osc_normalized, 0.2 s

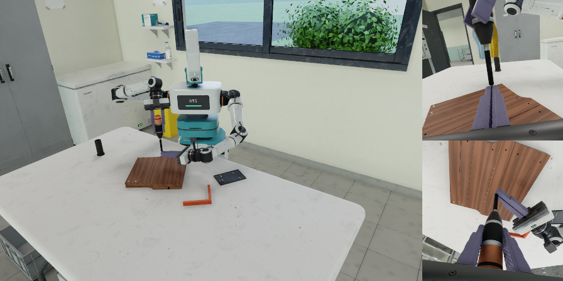R 530 -111 247, 53 14 -84, -26 97 0, 36. L 525 -103 106, -26 -96 -12, -97 26 1, 2. Base. Camera 1914 384 875, -89 -14 -44, -14 99 -4

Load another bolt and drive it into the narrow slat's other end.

[0.006, 0.000, 0.001, 0.000, 0.000, 0.000, 1.00, 0.000, 0.000, 0.000, 0.000, 0.000, 0.000, 1.00, 0.000, 0.000, 0.000]
